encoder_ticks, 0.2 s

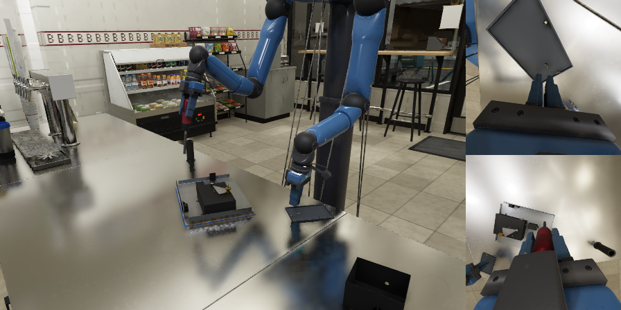R joints 0 20 105 0 -105 0, 597 -217 330, 35 0 -94, -1 -100 0, 36. L joints 1 -1 83 6 -79 -80, 433 201 48, 5 -10 -99, 98 22 3, 10. Torso joints 811. Base. Camera 1234 821 597, -60 -72 -35, -76 65 -3
2048,2275,3246,2047,852,2052,36,2064,2036,2992,2119,1153,1137,10,811,0,0,2048

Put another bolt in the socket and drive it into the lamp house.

2048,2276,3248,2046,850,2052,0,2093,2028,3003,2160,1172,1238,10,811,0,0,2048
